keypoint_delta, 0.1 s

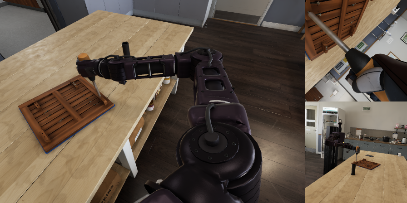R -263 350 491, -43 13 89, -87 21 -45, 0, tips 31 51 88, 17 31 69, 5 25 65, -7 21 62, -18 23 63. Base. Head -51 50. Camera 1300, 0 77 64, 100 0 0

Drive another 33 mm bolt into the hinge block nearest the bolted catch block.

R500503500t498513492i500505474m500513481r498514481l499510474 B500500500
